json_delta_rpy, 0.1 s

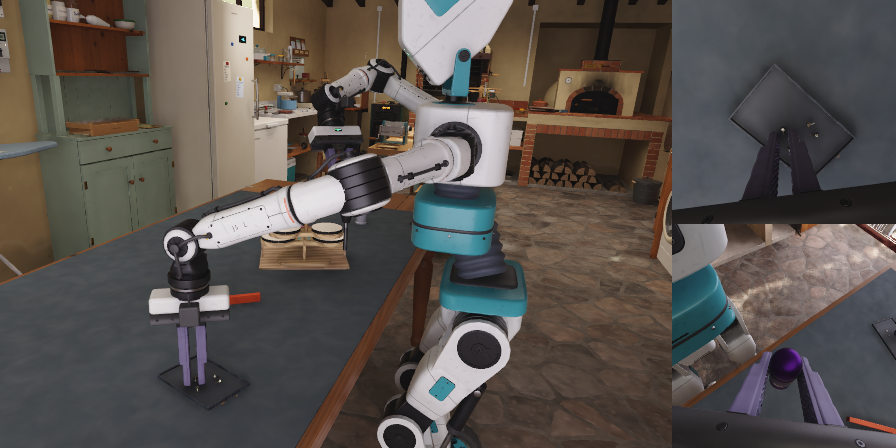R 290 114 1043, -40 45 -80, 74 67 0, 35. L 441 576 781, 0 0 -100, -87 -49 0, 13. Base. Camera -5 1240 1311, 27 -92 -29, -96 -29 4

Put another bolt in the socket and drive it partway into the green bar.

{"right": {"grip": 0.20}, "left": {"position": {"x": -0.1, "y": 0.6, "z": -1.8}}}
